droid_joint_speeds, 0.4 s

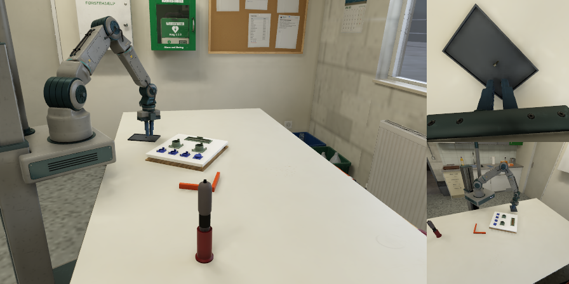R joints -41 52 -17 102 24 34 -81, 501 234 37, -5 -4 -100, 100 1 -5, 12. Torso joints 545. Base. Camera -253 -1186 569, 60 72 -34, 77 -64 2

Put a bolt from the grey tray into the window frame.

[-0.54, 0.48, -0.40, -0.78, -0.47, 1.22, 0.52, 0.89, 0.002, 0.000, 0.000, 0.000]
